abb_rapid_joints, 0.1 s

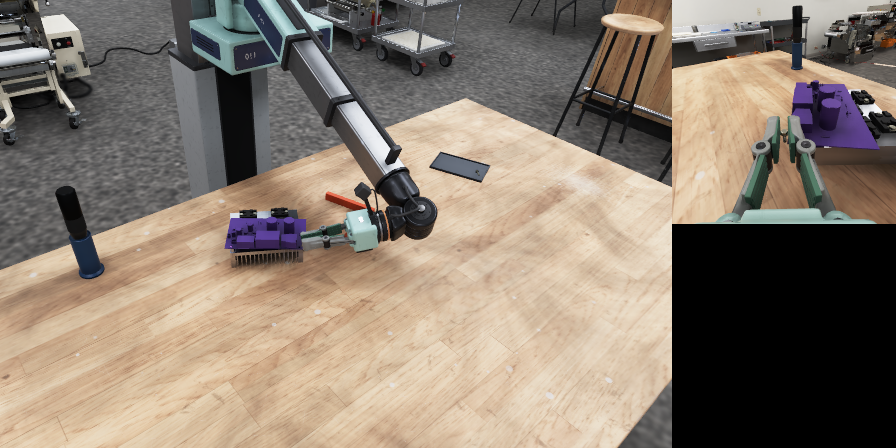R joints 7 69 190 190 -73 -107 -64, 720 -291 77, -47 -87 -15, -88 48 -1, 8. Torso joints 685. Base. Camera 1345 -762 723, -60 52 -61, 63 78 4
MoveAbsJ [6.8,68.7,190.5,190.5,-72.9,-106.9,-63.9], vmax, fine, tool0;
g_MoveTo 8.3;
Set_torso [685.0];
Set_base [0.0,0.0,0.0];

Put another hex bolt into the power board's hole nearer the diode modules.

MoveAbsJ [6.7,68.5,189.5,189.5,-72.8,-106.9,-63.7], vmax, fine, tool0;
g_MoveTo 0.0;
